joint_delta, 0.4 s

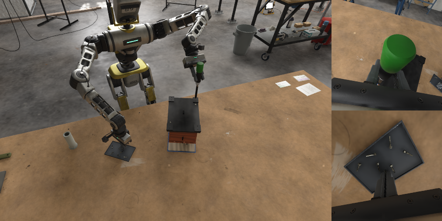R joints 84 33 -117 60 -78 62 95, 546 -272 15, 0 0 -100, -93 -36 0, 2. L joints 129 49 -124 113 -117 47 68, 563 187 337, 78 -14 -61, -17 -98 0, 29. Torso joints 399. Base. Camera 1238 -380 960, -62 34 -71, 48 88 0

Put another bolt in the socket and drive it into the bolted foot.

R531521516539511528465501 L491499499500489497508471 B500500500
